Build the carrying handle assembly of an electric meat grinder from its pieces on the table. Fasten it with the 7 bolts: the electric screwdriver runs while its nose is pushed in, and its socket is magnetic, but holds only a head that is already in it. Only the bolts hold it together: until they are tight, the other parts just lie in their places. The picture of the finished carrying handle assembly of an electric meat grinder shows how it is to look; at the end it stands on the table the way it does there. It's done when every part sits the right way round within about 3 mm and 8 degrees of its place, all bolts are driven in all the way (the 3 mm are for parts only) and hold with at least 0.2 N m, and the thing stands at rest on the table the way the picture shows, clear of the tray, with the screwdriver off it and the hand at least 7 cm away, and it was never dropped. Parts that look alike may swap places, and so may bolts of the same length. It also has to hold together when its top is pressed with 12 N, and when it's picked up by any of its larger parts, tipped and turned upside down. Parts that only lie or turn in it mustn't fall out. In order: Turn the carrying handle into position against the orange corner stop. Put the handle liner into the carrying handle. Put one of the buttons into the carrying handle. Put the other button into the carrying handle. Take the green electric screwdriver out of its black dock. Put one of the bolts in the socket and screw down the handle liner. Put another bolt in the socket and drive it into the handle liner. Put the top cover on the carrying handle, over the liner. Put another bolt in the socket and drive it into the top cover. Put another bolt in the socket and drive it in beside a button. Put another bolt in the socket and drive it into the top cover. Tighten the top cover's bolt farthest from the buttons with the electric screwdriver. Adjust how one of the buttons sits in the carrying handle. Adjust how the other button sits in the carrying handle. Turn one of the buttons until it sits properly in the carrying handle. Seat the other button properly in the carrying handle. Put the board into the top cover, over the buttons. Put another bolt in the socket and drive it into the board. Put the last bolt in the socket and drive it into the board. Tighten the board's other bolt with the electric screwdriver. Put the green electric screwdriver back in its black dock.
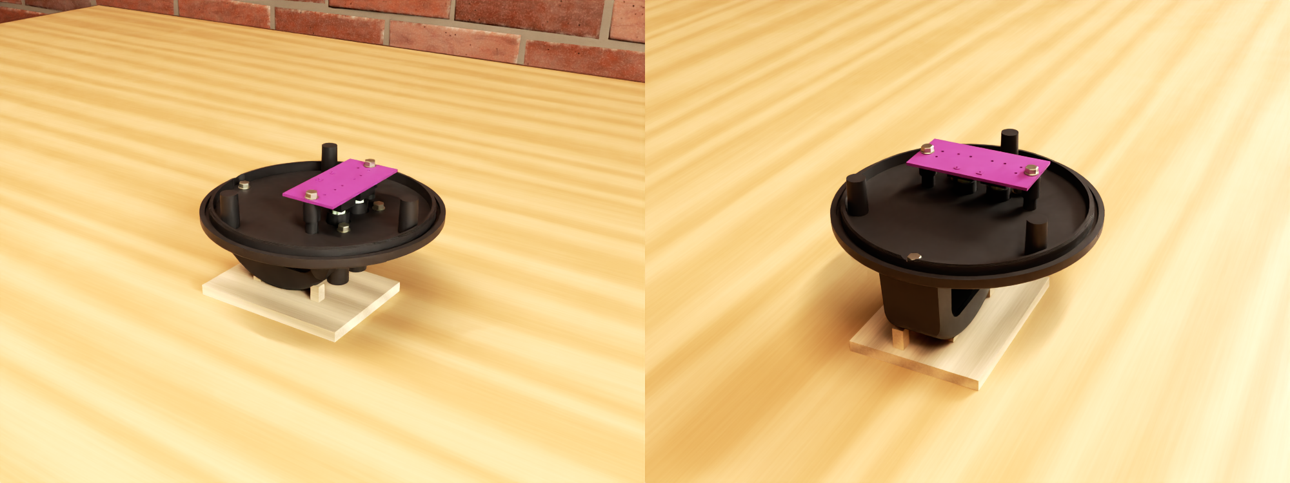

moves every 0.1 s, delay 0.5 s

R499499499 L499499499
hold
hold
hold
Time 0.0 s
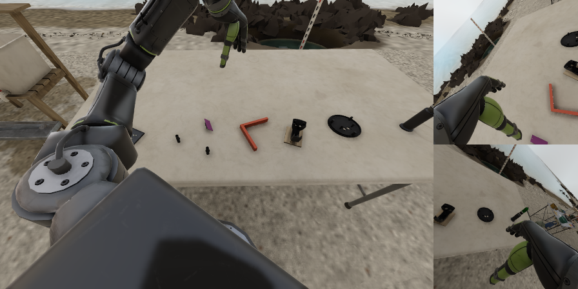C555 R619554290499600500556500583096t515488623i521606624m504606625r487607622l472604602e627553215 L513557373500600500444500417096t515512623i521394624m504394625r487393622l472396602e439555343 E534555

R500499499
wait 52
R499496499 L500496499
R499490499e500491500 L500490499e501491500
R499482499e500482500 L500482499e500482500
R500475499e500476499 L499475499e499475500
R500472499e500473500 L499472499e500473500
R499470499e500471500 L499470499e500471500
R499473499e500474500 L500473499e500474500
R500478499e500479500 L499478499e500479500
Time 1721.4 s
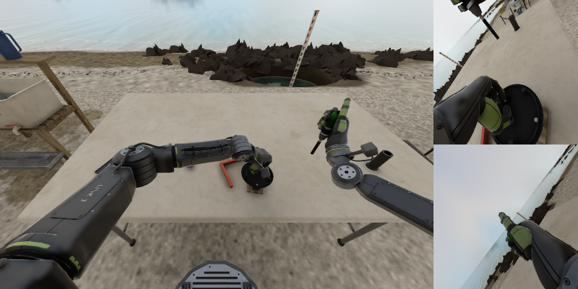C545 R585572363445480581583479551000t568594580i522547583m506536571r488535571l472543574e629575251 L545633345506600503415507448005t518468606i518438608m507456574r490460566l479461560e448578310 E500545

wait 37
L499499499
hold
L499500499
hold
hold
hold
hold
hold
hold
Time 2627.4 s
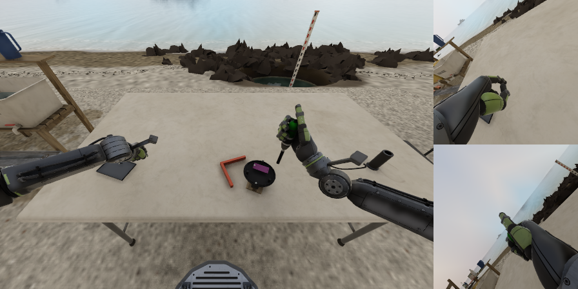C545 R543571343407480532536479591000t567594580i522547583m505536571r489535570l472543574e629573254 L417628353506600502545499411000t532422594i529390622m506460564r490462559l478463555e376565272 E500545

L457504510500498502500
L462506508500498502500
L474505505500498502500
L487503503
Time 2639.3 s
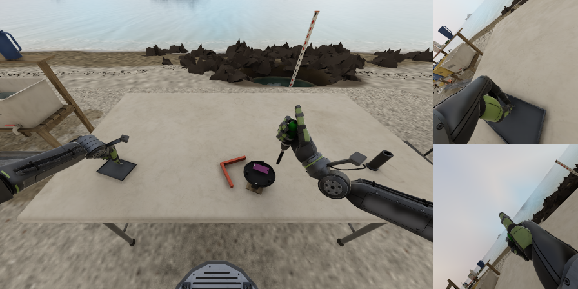C545 R543572343407480532536479591000t567594580i522547583m505536571r489535570l472543574e629574254 L383640364500600500552500415000t515460623i517449624m506456570r490460562l479460556e377567272 E500545

L500501499
L500502499
L501503499
L501503499
L501502499
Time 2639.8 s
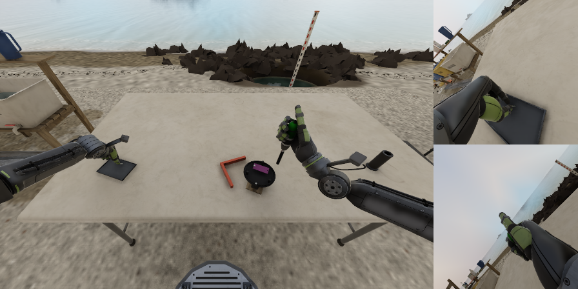C545 R543572343407480532536479591000t567594580i522547583m505536571r489535570l472543574e629574254 L383640364500600500552500415000t515462624i516444625m506456574r491460565l479461559e377567272 E500545

L500501499
hold
hold
hold
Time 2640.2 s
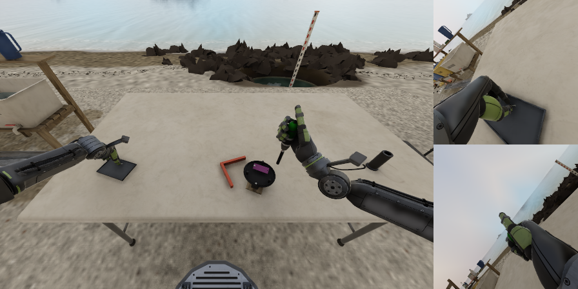C545 R543572343407480532536479591000t567594580i522547583m505536571r489535570l472543574e629574254 L383642364500600500552500415000t515462625i516444625m506456574r491460566l479461560e377567273 E500545

hold
hold
hold
L501499498500499500500
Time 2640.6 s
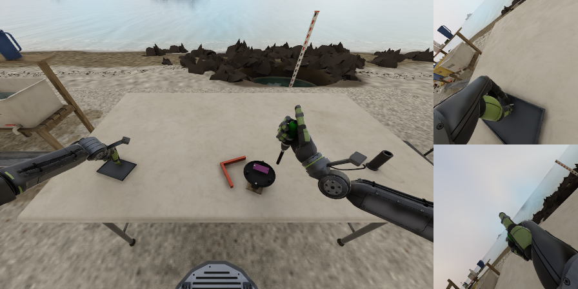C545 R543572343407480532536479591000t567594580i522547583m505536571r489535570l472543574e629574254 L383643364500600500552500415000t515462625i516444625m506456574r491460566l479461560e378568273 E500545

L501499497500497500500
L501499495500495500500
L502500493500493500500
L503500493500491500500
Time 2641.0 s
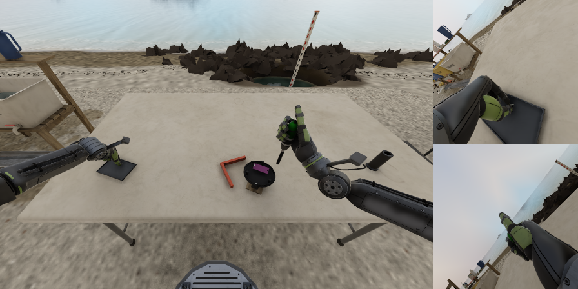C545 R543572343407480532536479591000t567594580i522547583m505536571r489535570l472543574e629574254 L383643364500600500552500415000t515462625i516444625m506456574r491460566l479461560e378568273 E500545

L503499493500491500500
L503499492500492500500
L502500492500491500500
L503500493500487500500
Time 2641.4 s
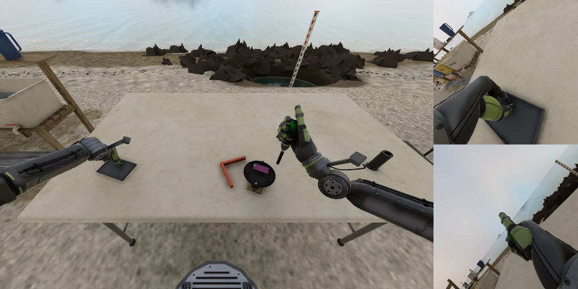C545 R543572343407480532536479591000t567594580i522547583m505536571r489535570l472543574e629574254 L384643362500600500557500418000t515462625i516444625m506456574r491460566l479461560e377568272 E500545

L505500494500483500500
L506500495500480500500
L506500495500480500500
L506500495500481501500e509502514
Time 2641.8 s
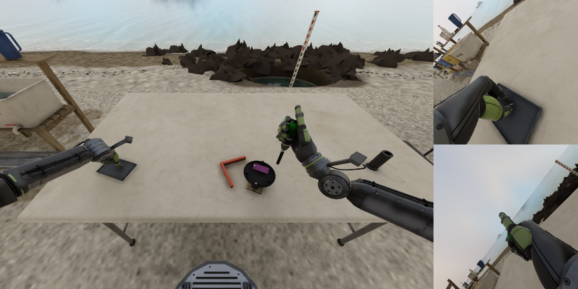C545 R543572343407480532536479591000t567594580i522547583m505536571r489535570l472543574e629574254 L385643360500600500567500426000t515462625i516444625m506456574r491460566l479461560e377568272 E500545

L507500496499482500500i500500501
L507499497499483500500
L507500497500483500500i500501500
L506500497500484500500
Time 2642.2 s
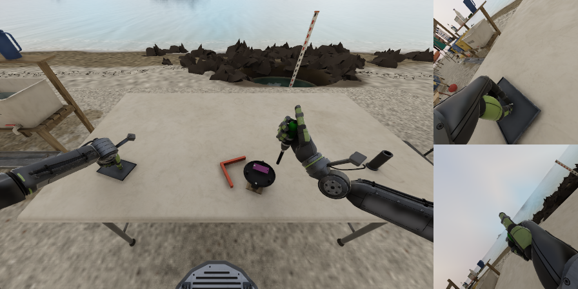C545 R543572343407480532536479591000t567594580i522547583m505536571r489535570l472543574e629574254 L387643358500600500584500446000t515462624i516444625m506456574r491460566l479461560e380571276 E500545

L505499497499487500500
L503496498499492500500
L502493500
L501487500500501500500
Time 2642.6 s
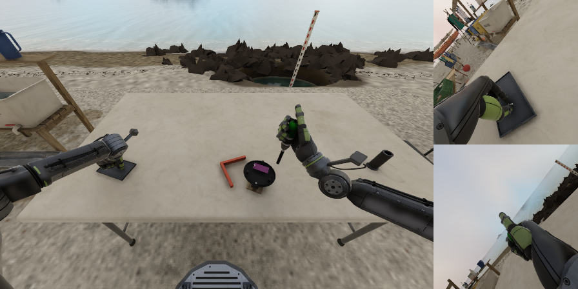C545 R543571343407480532536479591000t567594580i522547583m505536571r489535570l472543574e629573254 L389642356500600500595500470000t515462625i516443626m506456574r491460566l479461560e384571281 E500545

L501483499501505500500
L499486499501514500500
L498492500500524500500
L497495500500529500500
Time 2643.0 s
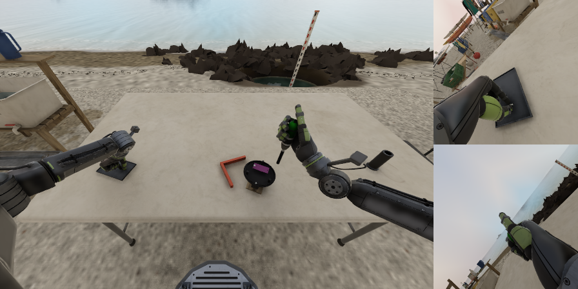C545 R543571343407480532536479591000t567594580i522547583m505536571r489535570l472543574e629573254 L391641355500600499599500486000t515462625i516444626m506456574r491460566l479461560e386572284 E500545

L497496501500531500500t500503500i499496500e484489480
L497497501500531500500
L497496500500531499500t500503500
L497496500500531499500i500499500
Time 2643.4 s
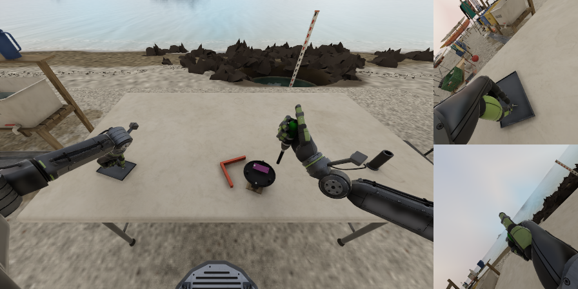C545 R543571343407480532536479591000t567594580i522547583m505536571r489535570l472543574e629573254 L391636356500600500596500471000t515462625i516444626m506456574r491460566l479461560e382569279 E500545

L498495500500531500500
L498496500501530500500
L497496500501530499500
L497496500500531499500
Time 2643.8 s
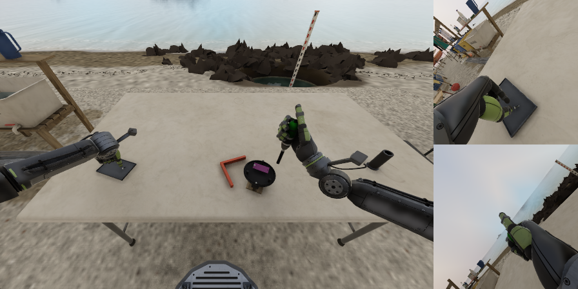C545 R543571343407480532536479591000t567594580i522547583m505536571r489535570l472543574e629573254 L390635357500600500573500432001t515465625i516441626m506456574r491460566l479461560e376565271 E500545

L497496500500531500500
L497496500500528500500
L497496500500525500500e500496501
L499497500501516500500
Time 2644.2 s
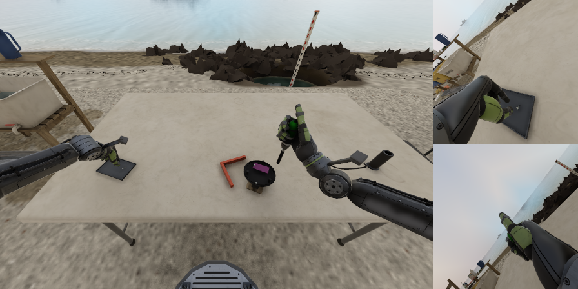C545 R544571343407480532536479591000t567594580i522547583m505536571r489535570l472543574e629573254 L389633357500600500535500406002t515466625i516441626m506456574r491460566l479461560e372562264 E500545

hold
L501499499
L501498499500500500500
hold
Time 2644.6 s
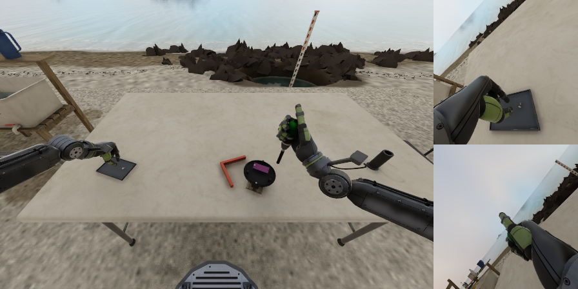C545 R543571343407480532536479591000t567594580i522547583m505536571r489535570l472543574e629573254 L388632357501600499493499400002t515466625i516441626m506456574r491460566l479461560e372561262 E500545

hold
L500499499
hold
hold
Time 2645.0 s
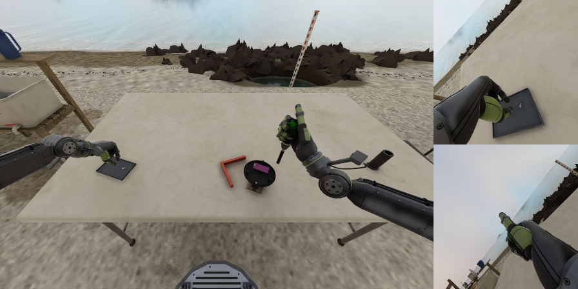C545 R543571343407480532536479591000t567594580i522547583m505536571r489535570l472543574e629573254 L388632357500600500483500401002t515466625i516441626m506456574r491460566l479461560e372561262 E500545

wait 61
L501499499500499500500
L502500499500495500500
L504503498500489500500t500498499i500502499
L507507497500481500500t501493498i501507498m500500499l500500499
L508510496500477500500t502488496i502511496m500500497r500500498l500500497
L507511497501480500500t502483494i503516494r500500497
L504510498501486500500t502485494i503514494m500500497l501500497
L502508499500493500500t501487495i502512495m500500497r500500497l501499498
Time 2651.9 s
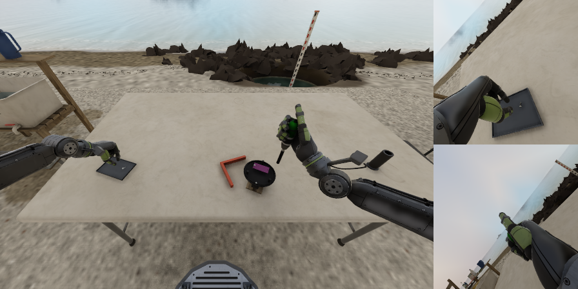C545 R543571343407480532536479591000t567594580i522547583m505536571r489535570l472543574e629573254 L388632357500600500489500401002t515466625i516441626m506456574r491460566l479461560e372561262 E500545

L501506499m500500497r500500497l501499498
Lt501489496i500510495m500500497l500500498
Lt501490496i501509496m500500497r499500497l500500498
Lt501491497m500500497l500500498
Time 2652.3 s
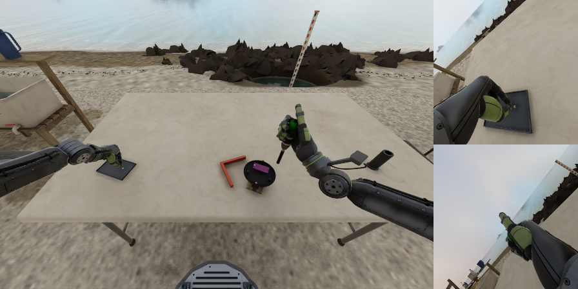C545 R544571343407480532536479591000t567594580i522547583m505536571r489535570l472543574e629573254 L391637356500600500517500401000t516458622i517448623m507456571r491460563l479461557e372563264 E500545

Lt501492497i501508497m500500497r500499498l500499498
Lm500500497r500499498l500499498
Lt501492497i501507497m500499498
Lt501493498m500499498r500499499l500499499
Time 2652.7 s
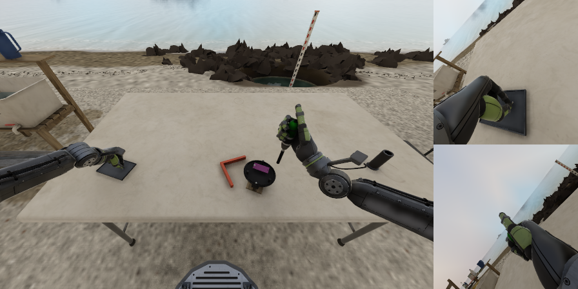C545 R543571343407480532536479591000t567594580i522547583m505536571r489535570l472543574e629573254 L391640356500600500521500402000t515458622i517448623m507456568r491460560l479460554e373564264 E500545

Li501506498m500499499
Lr500498499
Lt501494498
L500501499i501506498
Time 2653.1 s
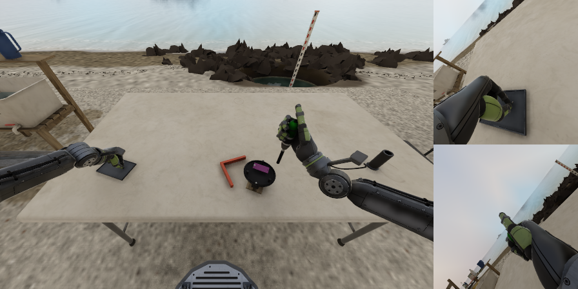C545 R543571343407480532536479591000t567594580i522547583m505536571r489535570l472543574e629573254 L391640356500600500521500402000t515458623i517448624m507456564r490460557l478459552e373564264 E500545

L500503499t500504501i499497501m500502509r500502507l501502506
L501504500m500502508
L501504500
L500503499t500502501m500500502r500500502
L500501499m500500502r500500502l500500502
Lm500500504r500500503l500501503
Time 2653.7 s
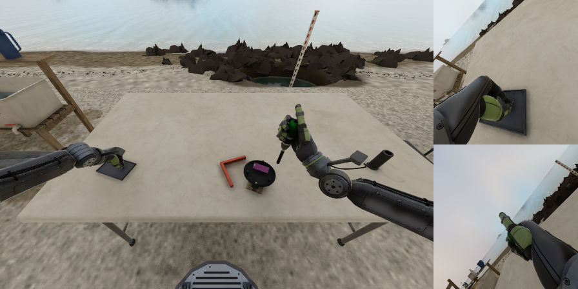C545 R543571343407480532536479591000t567594580i522547583m505536571r489535570l472543574e629573254 L391640356500600500521500402000t515459623i517447624m507456564r490458558l479459552e373564265 E500545

Lt500495499i500504499m500500502r500500501l500501501
Lt500496499m500499498r500499498l500500498
Lm500500497r500500497
Li500501500m500500497
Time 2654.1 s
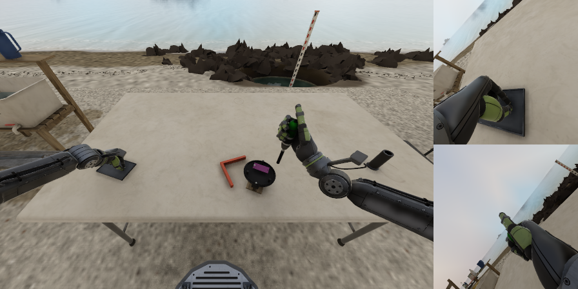C545 R543571343407480532536479591000t567594580i522547583m505536571r489535570l472543574e629573254 L391642356501600500521500402000t515462624i516444625m507457571r490460564l479460557e373565265 E500545

Lt500499500r499500499
L500500499500496500500
L500500499500489500500t500501500i500500499m500500501
L500499498500482500500i500499500r500500501l500500501
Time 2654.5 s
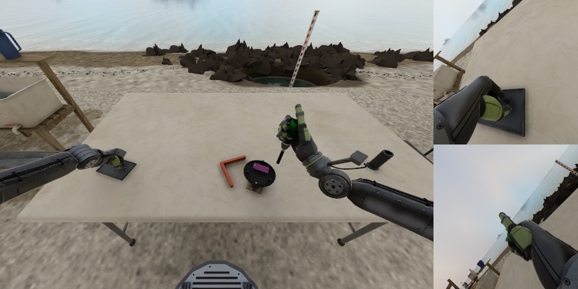C545 R543571343407480532536479591000t567594580i522547583m505536571r489535570l472543574e629573254 L391642356500600500521500402000t515460624i516446625m507456571r490459563l479461557e373565265 E500545

L500499498500477500500m500500502r500500502
L500500498500475501500t500499500
L500499498500474501500t500497499i500502499e508504514
L500499499500473500500t500498499m500500499r500500499l500500499
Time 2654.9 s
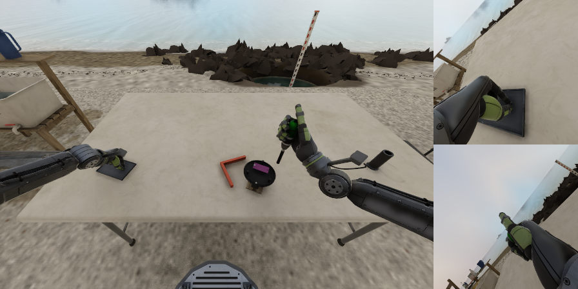C545 R543571343407480532536479591000t567594580i522547583m505536571r489535570l472543574e629573254 L391642356500600500528500404000t515461624i516446625m507457570r490460562l479461557e374565266 E500545

L499500499500473500500i500502500
L500500498500474500500t500499500
L500499498500474500500t501496499i501504499m500500498r500499498l501499499
L499499498499473500500m500500497r500499498l501499498
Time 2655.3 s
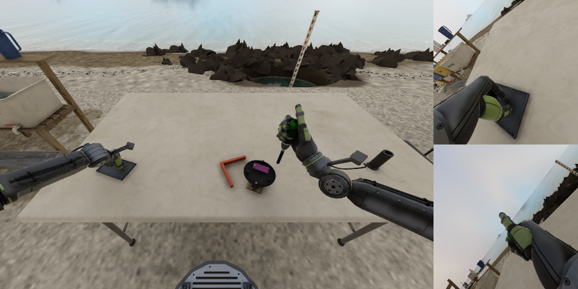C545 R543571343407480532536479591000t567594580i522547583m505536571r489535570l472543574e629573254 L391642356500600500560500420000t515461624i516445625m507457572r490460564l479461558e376567270 E500545

L500499498499473500500t500498499i500502499r500499498e515504520
L500499498500474500500t500501500i500499500
L500498499500474501500m500500501r500500501l500501501
L500499499499474500500t499504501i499496501m499500505r500501505l500501504
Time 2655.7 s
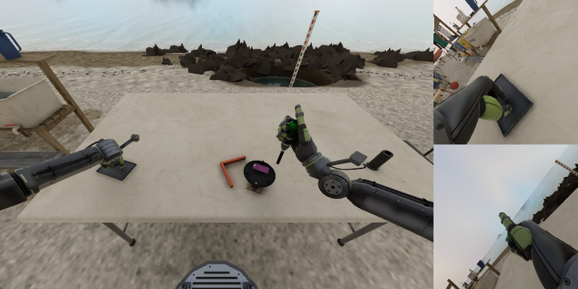C545 R543571343407480532536479591000t567594580i522547583m505536571r489535570l472543574e629574254 L391642356500600501586500450000t515459624i517447625m507457570r490459563l479460557e380571276 E500545

L500499499500474500500t500503501l500501504
L500499498500475500500m500500504r500501503
L500499498500477500500r500500501l500500501
L500497499500483500500m500500501
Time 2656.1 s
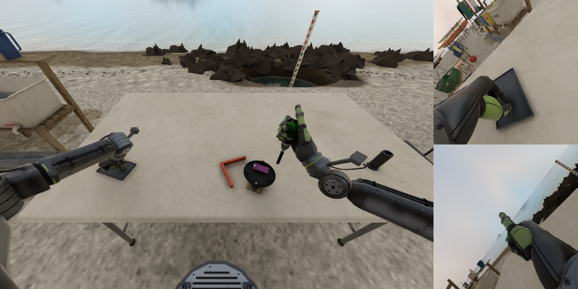C545 R543571343407480532536479591000t567594580i522547583m505536571r489535570l472543574e629573254 L390642355500600500599500488000t515459623i517448624m507457568r490459561l479460555e386573284 E500545

L500494499
L500489499
L499485499500502500500
L499486500500509500500e492490496
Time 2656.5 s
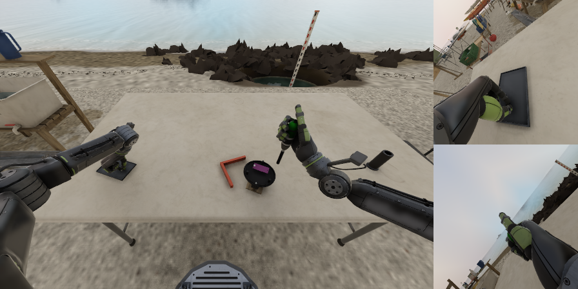C545 R543571343407480532536479591000t567594580i522547583m505536571r489535570l472543574e629573254 L390642355500600500597500525000t515462624i516444625m506457574r490460566l479461559e393575290 E500545

L498491500500519500500
L498495500500525500500
L498498499500526500500
L498498499500526500500
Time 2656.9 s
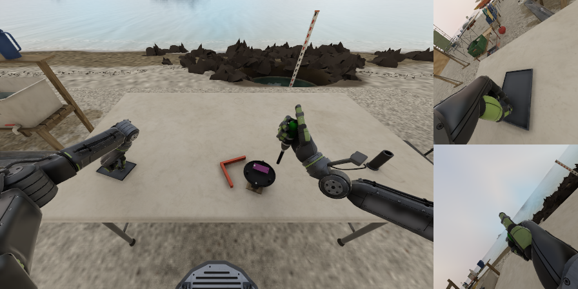C545 R543571343407480532536479591000t567594580i522547583m505536571r489535570l472543574e629573254 L390638355500600500595500530000t515462624i516444625m506457574r490460566l479461559e394574290 E500545

L498497499500527500500
L498497500500527500500
L498497500500526500500t500502500i500498500e485491482
L498497500501526500500t500504500i500496500
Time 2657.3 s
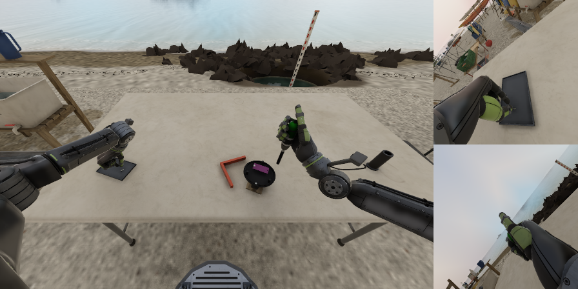C545 R543571343407480532536479591000t567594580i522547583m505536571r489535570l472543574e629573254 L390636355500600500600500498000t515462624i516444625m506457574r490460566l479461559e387571285 E500545

L498496500501527499500
L498497499500527499500
L498497499500526500500
L498497499500526500500
